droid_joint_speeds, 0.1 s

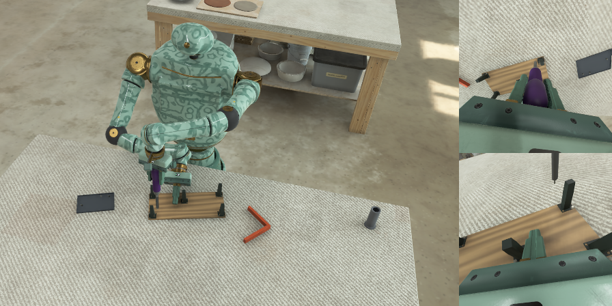R joints 59 12 -93 102 138 100 57, 501 41 24, 84 14 -53, 17 -99 0, 0. L joints 108 0 -90 52 -123 115 4, 598 -2 226, 1 0 -100, -19 -98 0, 35. Torso joints 256. Base. Camera 1794 445 1441, -75 -12 -65, -21 98 7

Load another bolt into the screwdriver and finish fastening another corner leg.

[-0.04, -0.03, 0.01, -0.09, 0.00, -0.08, 0.04, 1.00, -0.19, -0.05, -0.04, -0.10, 0.00, -0.17, -0.09, 0.77, 0.000, 0.000, 0.000, 0.00]
